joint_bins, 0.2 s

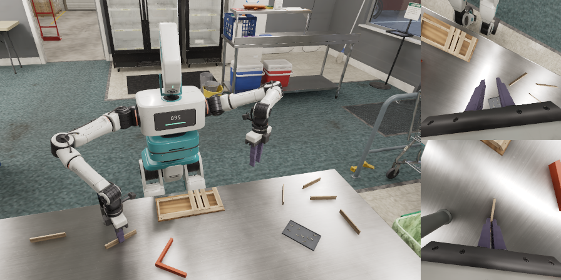R joints 95 56 -113 95 -89 71 -70, 471 -329 19, 0 0 -100, 95 32 0, 4. L joints 131 56 -115 103 -67 95 -108, 430 299 263, 1 0 -100, -48 88 0, 32. Torso joints 305. Base. Camera 1308 -239 1035, -79 28 -55, 32 95 3

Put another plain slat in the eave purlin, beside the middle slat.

126 115 128 111 139 142 122 0 128 128 128 128 128 128 128 63 128 128 128 128
